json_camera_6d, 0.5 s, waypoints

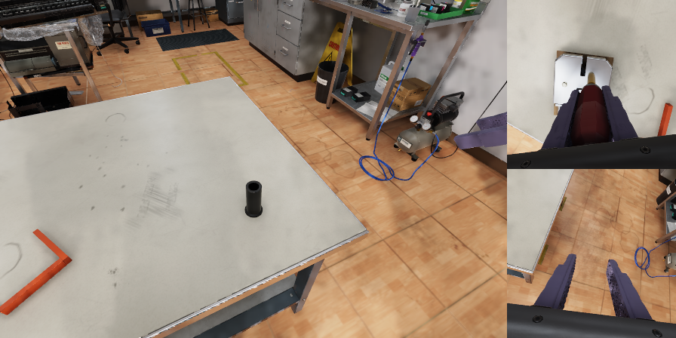R 385 -62 425, -14 7 99, 83 -53 16, 46. L -708 136 380, 0 71 70, 35 -66 67, 32. Base. Camera 1304, 0 -71 -70
{"right": {"position": [0.385, -0.062, 0.425], "rotation": [-0.535, -0.844, -0.019, 0.832, -0.531, 0.160], "gripper": 0.046}, "left": {"position": [-0.708, 0.136, 0.380], "rotation": [-0.938, -0.239, 0.249, 0.346, -0.658, 0.669], "gripper": 0.032}, "base": [0.000, 0.000, 0.000]}

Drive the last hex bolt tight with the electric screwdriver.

{"right": {"position": [0.385, -0.062, 0.425], "rotation": [-0.535, -0.845, -0.019, 0.832, -0.531, 0.160], "gripper": 0.046}, "left": {"position": [-0.708, 0.140, 0.384], "rotation": [-0.938, -0.239, 0.249, 0.345, -0.659, 0.668], "gripper": 0.000}, "base": [0.000, 0.000, 0.000]}
